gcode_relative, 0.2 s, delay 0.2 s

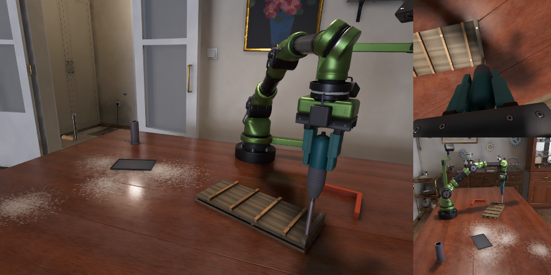R 518 186 198, -4 2 -100, 38 93 0, 34. Camera 1030 119 371, -91 -30 -27, -32 95 3

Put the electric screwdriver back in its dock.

G91 G1 X-2.3 Y-5.1 Z7.2 A2.1 B-0.6 C0.0 S25.1
